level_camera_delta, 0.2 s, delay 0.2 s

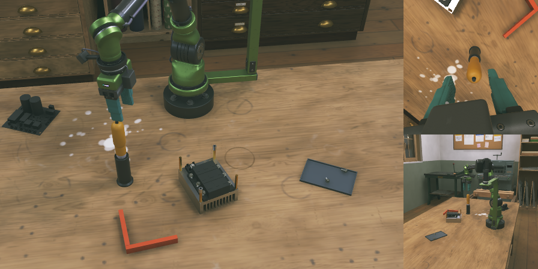R -198 798 1007, 6 100 3, -30 5 -95, 55. Camera 1070, 0 66 75, 100 0 0

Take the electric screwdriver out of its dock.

R483516505497510507500
